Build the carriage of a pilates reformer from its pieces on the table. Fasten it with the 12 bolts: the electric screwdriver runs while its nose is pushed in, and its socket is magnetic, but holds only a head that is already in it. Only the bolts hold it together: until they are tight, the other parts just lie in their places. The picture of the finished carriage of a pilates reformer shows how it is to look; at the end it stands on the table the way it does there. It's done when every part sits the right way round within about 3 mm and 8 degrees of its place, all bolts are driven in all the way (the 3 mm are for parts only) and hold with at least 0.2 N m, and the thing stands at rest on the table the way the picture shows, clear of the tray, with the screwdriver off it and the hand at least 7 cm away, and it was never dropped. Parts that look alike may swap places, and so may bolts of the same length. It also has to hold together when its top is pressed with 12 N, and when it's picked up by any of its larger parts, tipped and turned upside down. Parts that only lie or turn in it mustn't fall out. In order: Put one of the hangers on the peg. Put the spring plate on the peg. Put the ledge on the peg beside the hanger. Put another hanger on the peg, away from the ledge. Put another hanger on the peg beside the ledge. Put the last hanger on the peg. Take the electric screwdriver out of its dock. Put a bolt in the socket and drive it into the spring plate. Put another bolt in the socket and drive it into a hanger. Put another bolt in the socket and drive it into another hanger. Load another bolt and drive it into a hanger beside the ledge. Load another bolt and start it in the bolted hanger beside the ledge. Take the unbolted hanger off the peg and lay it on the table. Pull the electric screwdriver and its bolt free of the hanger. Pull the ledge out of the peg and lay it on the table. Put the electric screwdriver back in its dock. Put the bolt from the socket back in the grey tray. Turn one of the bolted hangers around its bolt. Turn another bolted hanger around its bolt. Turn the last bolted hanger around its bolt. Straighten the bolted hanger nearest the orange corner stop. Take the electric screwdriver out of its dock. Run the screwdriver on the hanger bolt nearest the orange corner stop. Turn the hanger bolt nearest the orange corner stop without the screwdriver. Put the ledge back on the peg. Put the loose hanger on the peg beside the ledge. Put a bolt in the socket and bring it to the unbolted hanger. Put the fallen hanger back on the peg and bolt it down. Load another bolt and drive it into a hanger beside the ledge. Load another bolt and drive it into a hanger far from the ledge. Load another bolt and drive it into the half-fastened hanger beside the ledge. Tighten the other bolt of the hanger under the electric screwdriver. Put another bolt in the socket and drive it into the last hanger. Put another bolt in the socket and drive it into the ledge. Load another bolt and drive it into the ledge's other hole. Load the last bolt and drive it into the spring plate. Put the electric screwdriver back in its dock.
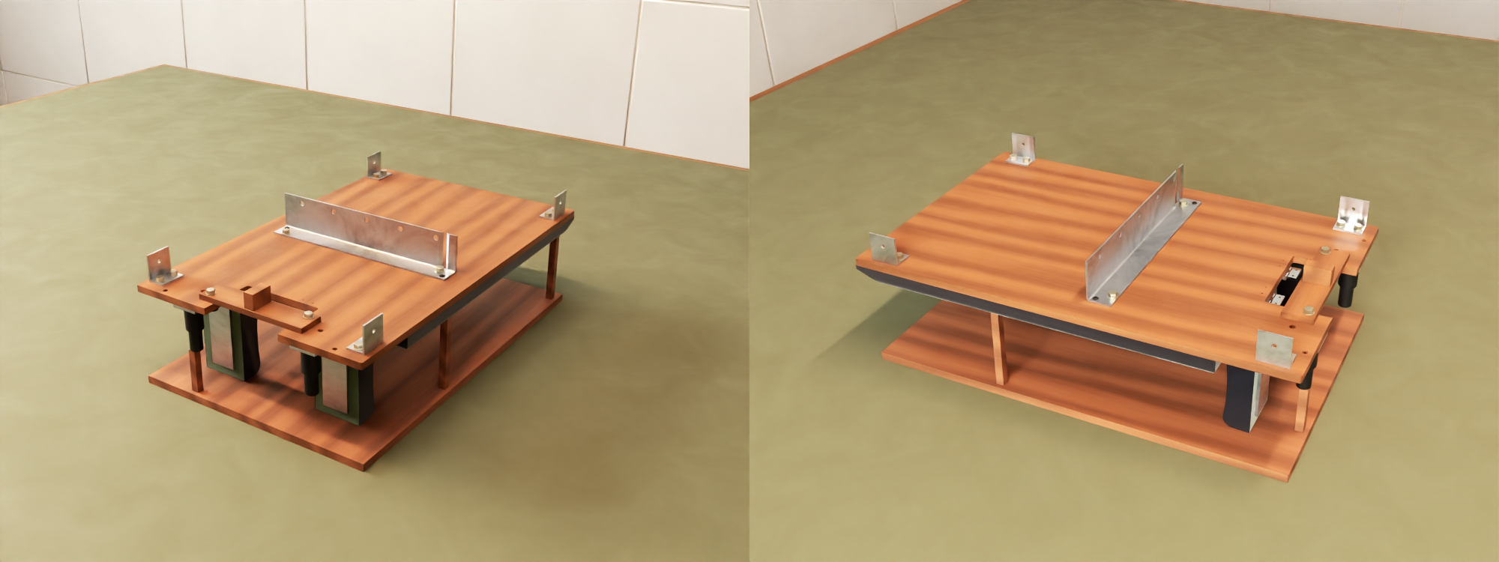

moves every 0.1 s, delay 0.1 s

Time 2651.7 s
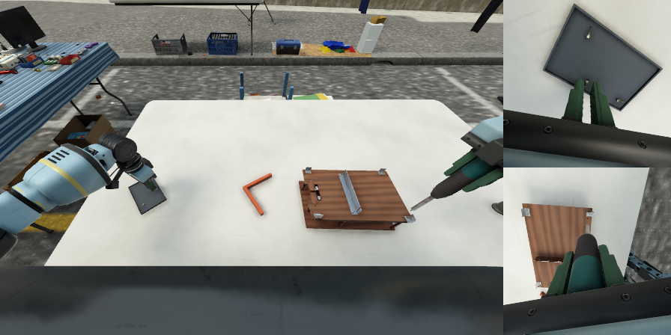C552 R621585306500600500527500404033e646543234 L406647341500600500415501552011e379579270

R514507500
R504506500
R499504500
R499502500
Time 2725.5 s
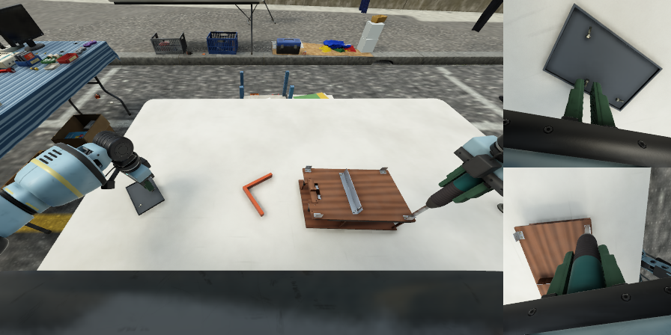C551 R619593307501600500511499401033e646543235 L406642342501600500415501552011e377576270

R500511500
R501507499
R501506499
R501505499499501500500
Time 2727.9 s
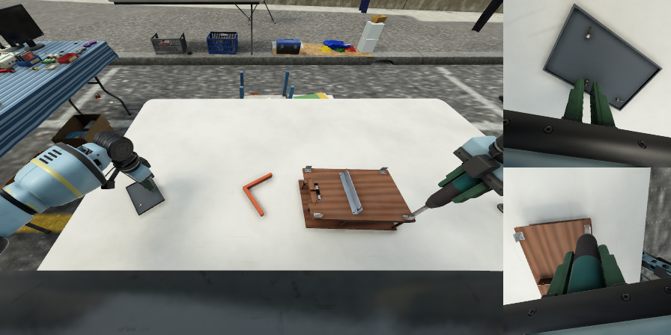C551 R619593307501600499510499400033e646543236 L406642342501600500415501552011e377576270

hold
hold
hold
hold
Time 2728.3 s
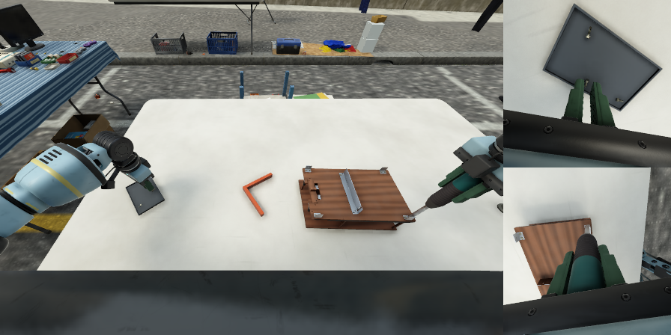C551 R619593307501600499510499400033e646543236 L406642342501600500415501552011e377576270

hold
hold
hold
hold
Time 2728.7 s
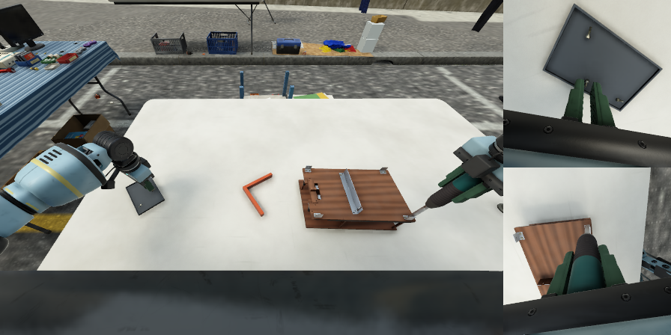C551 R619593307501600499510499400033e646543236 L406642342501600500415501552011e377576270

hold
R500500500499501500500
hold
hold
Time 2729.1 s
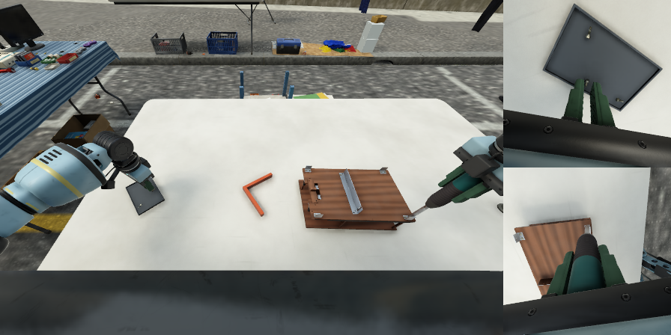C551 R619593307501600499509499400033e646543236 L406642342501600500415501552011e377576270

R500503499
R500509499
R500507499
R500498500
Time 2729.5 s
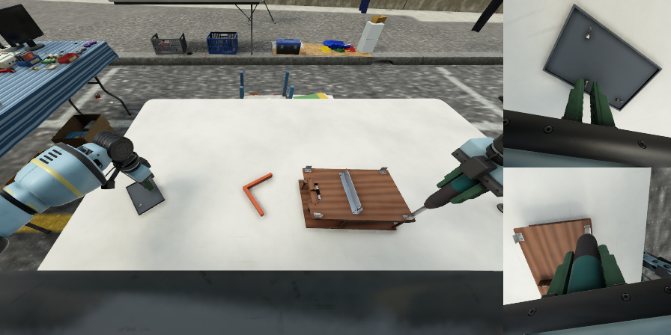C551 R619594307501600499509499400033e646543236 L406642342501600500415501552011e377576271

R500496500499501500500
hold
hold
hold
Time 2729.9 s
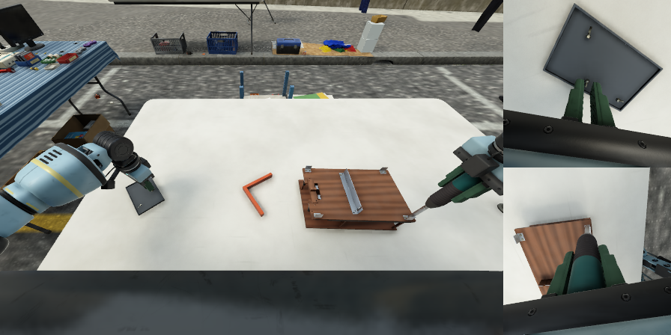C551 R619593307501600499508499400033e646543236 L406642342501600500415501552011e377576270

hold
hold
hold
hold
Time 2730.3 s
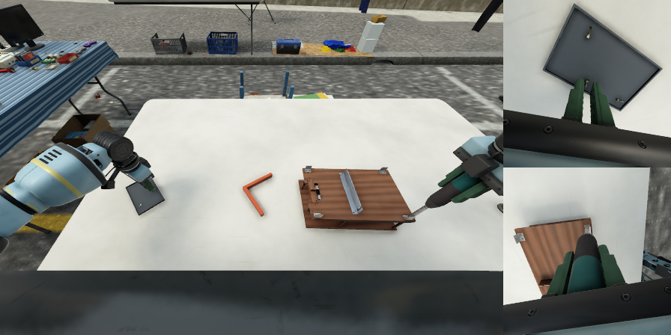C551 R619593307501600499508499400033e646543236 L406642342501600500415501552011e377576270

hold
hold
R500502500
R500507500
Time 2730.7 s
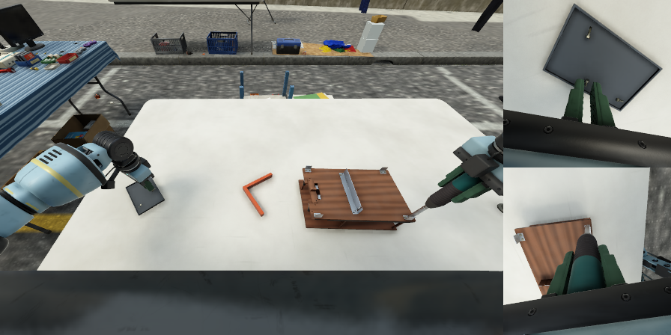C551 R619593307501600499508499400033e646543236 L406642342501600500415501552011e377576270

R500507499500501500500
R500500499
R501496500
hold
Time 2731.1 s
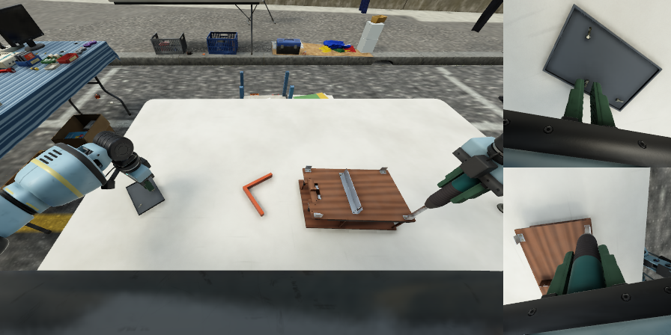C551 R619593307500600499507499400033e646543236 L406642342501600500415501552011e377577271

hold
hold
hold
hold
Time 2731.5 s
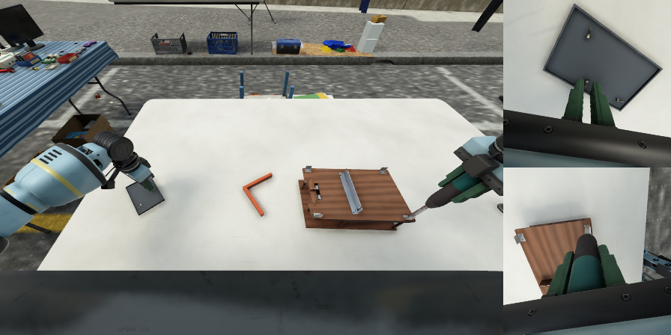C551 R619593307500600499507499400033e646543236 L406642342501600500415501552011e377576270

hold
hold
hold
R500499500
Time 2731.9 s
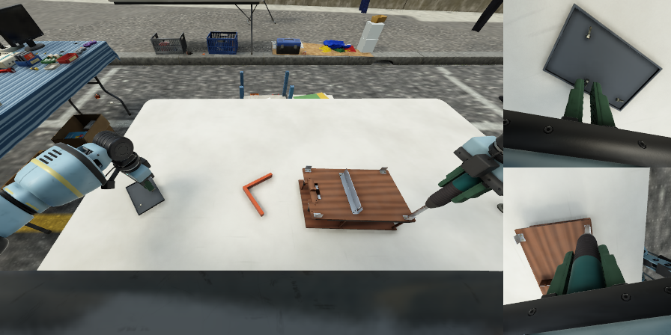C551 R619593307500600499507499400033e646543236 L406642342501600500415501552011e377576270

R500500500
R500505500
R500507500
R500502500500501500500
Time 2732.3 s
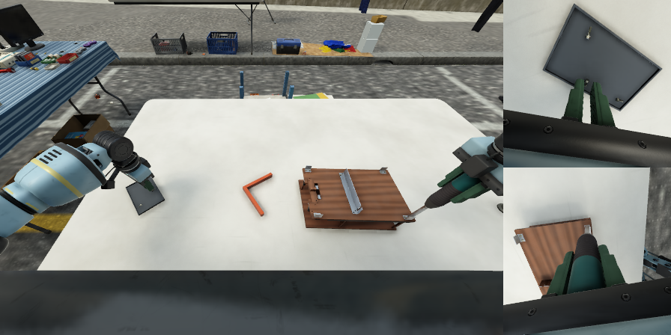C551 R619594307501600499507499400033e646543236 L406642342501600500415501552011e377576271

R500496500
hold
hold
hold
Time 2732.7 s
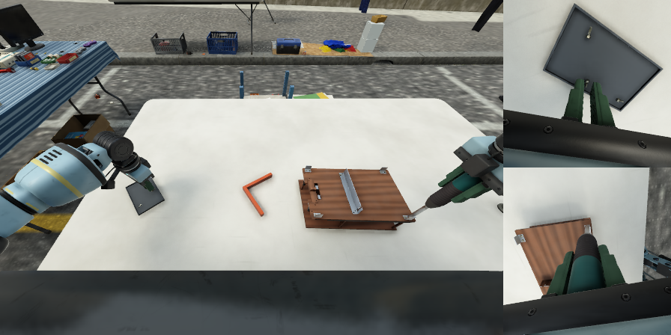C551 R619593307500600499506499400033e646543236 L406642342501600500415501552011e377576270

hold
hold
hold
hold
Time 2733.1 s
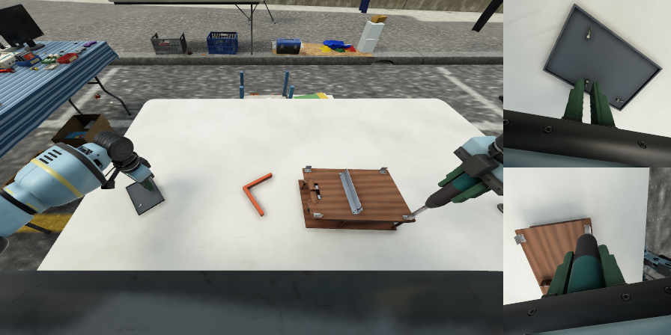C551 R619593307500600499506499400033e646543236 L406642342501600500415501552011e377576270

hold
hold
R500500499
R500504499500501500500
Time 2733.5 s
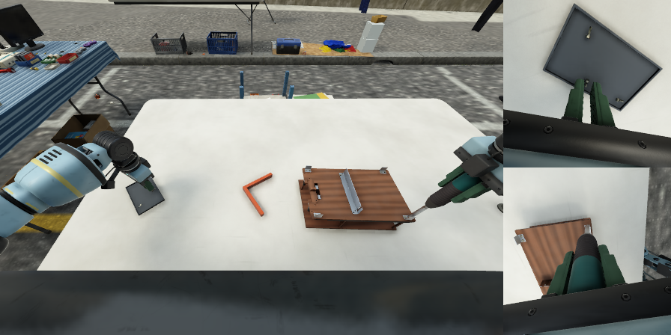C551 R619593307500600499506499400033e646543236 L406642342501600500415501552011e377576270

R500507499
R500502500
R500497500499500500500
R500497500
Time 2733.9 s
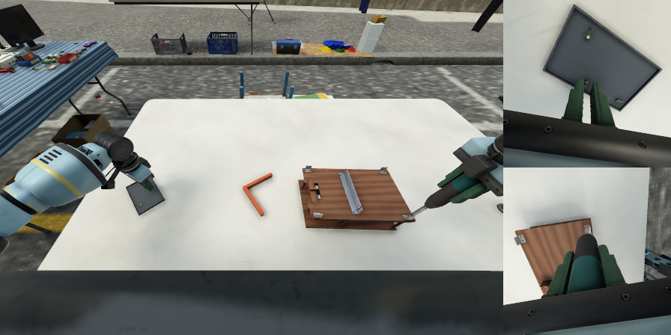C551 R619593307501600499505499400033e646543236 L406642342501600500415501552011e377577271

hold
hold
hold
hold
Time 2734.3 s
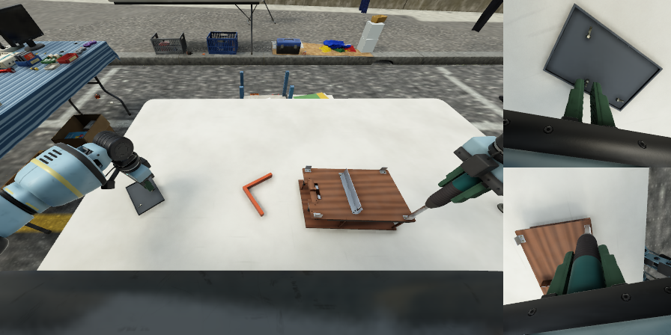C551 R619593307501600499505499400033e646543236 L406642342501600500415501552011e377576270

hold
hold
hold
hold
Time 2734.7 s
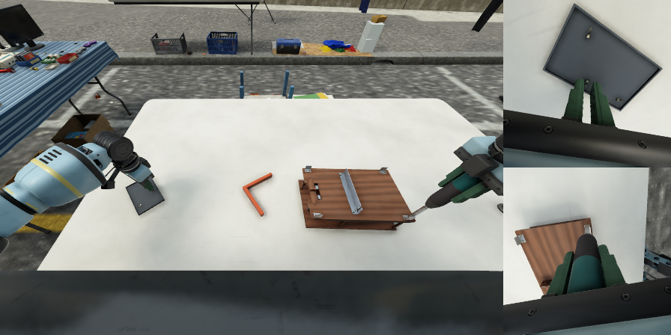C551 R619593307500600499505499400033e646543236 L406642342500600500415501552011e377576270

hold
hold
hold
hold
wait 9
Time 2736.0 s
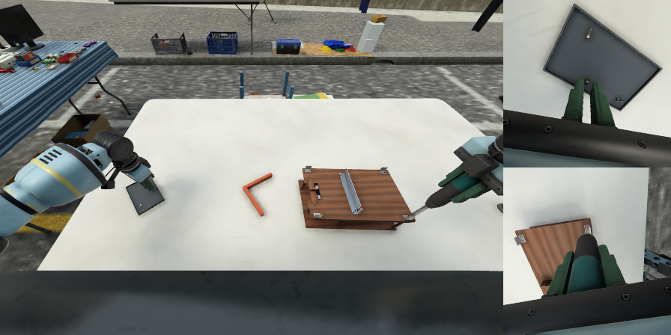C551 R619593307500600499505499400033e646543236 L406642342500600500415501552011e377576270

hold
hold
hold
R500501500499501500500
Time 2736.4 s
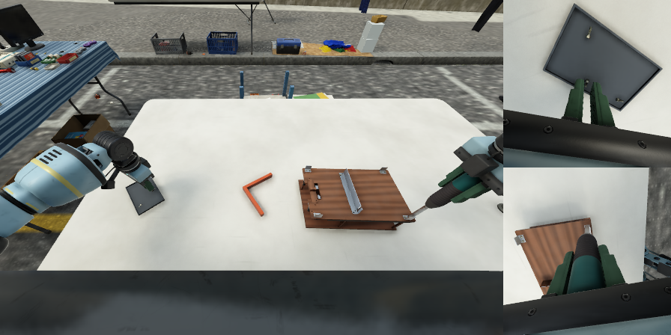C551 R619593307500600499505499400033e646543236 L406642342500600500415501552011e377576270

R500506500
hold
R500500499
R500496499
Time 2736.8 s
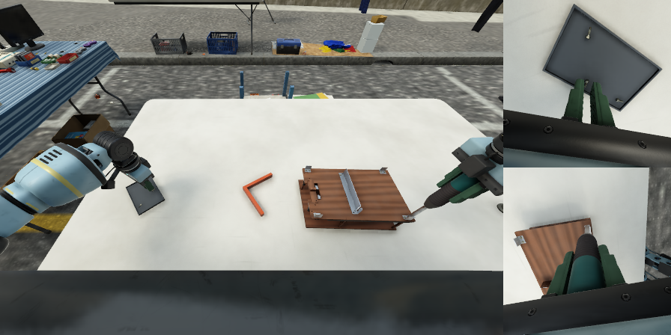C551 R619593307500600499504499400033e646543236 L406642342501600500415501552011e377576271

hold
hold
hold
hold
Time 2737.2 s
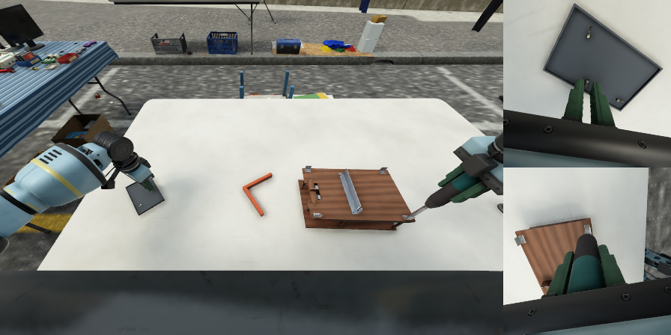C551 R619593307500600499504499400033e646543236 L406642342501600500415501552011e377576270

hold
hold
hold
hold
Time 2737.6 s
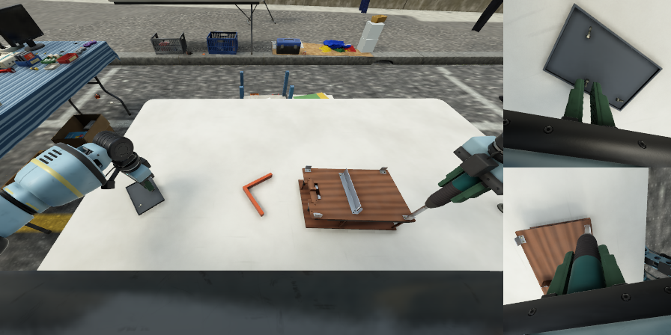C551 R619593307500600499504499400033e646543236 L406642342501600500415501552011e377576270

R500499500500501499500
R500501500
R500506500
hold
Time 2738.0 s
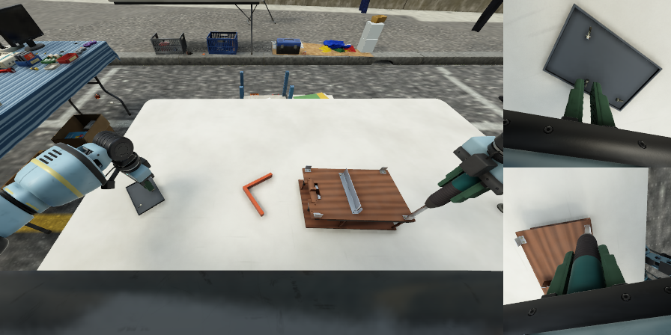C551 R619594307501600499503499400033e646543236 L406642342501600500415501552011e377576271

R500500500499500500500
R500496500
R500497499500501500500
R500497499
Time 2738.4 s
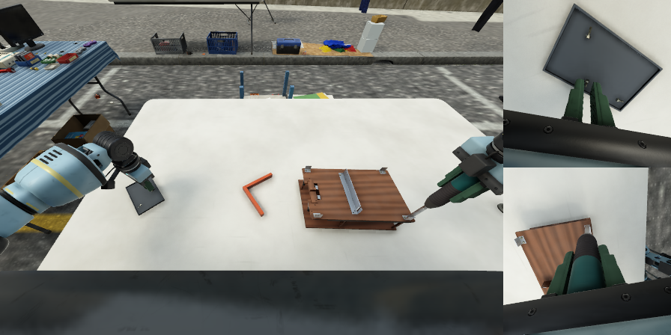C551 R619593307501600499503499400033e646543236 L406642342500600500415501552011e377576270

hold
hold
hold
hold
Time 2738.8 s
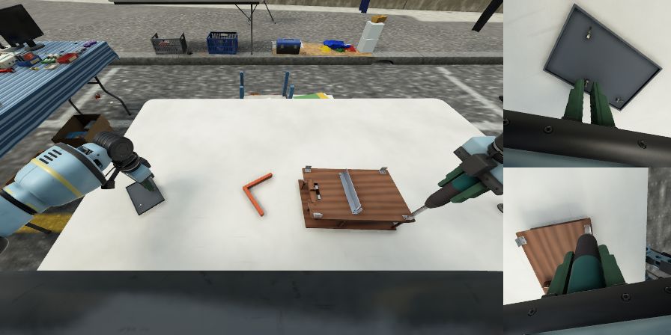C551 R619593307501600499502499400033e646543236 L406642342500600500415501552011e377576270

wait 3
R500501500
R500506500
R500507499
R500501499
R500499500
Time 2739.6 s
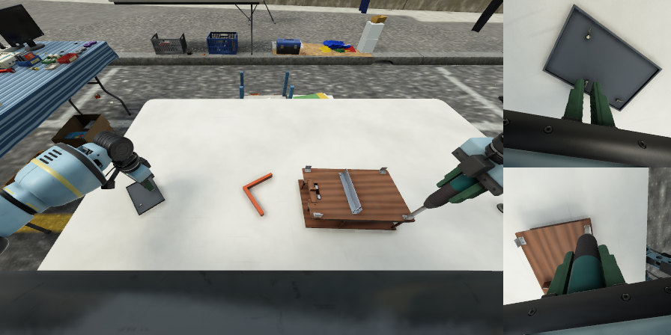C551 R619594307501600499503499400033e646543236 L406642342501600500415501552011e377577271

hold
R500501500
hold
hold
